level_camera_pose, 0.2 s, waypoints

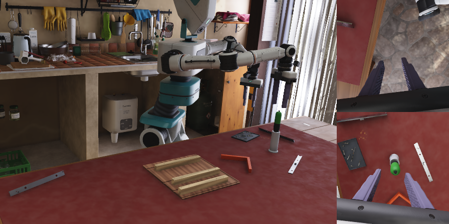R 567 452 1711, -1 100 -1, 42 0 -91, 60. L 532 590 2174, 0 100 1, -86 0 52, 43. Base. Camera 702, 2 29 96, 100 -5 0
R642613678499600499542500409060 L633648793500600501414500552043 B500500500

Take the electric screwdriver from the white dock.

R642619676499600499541499409060
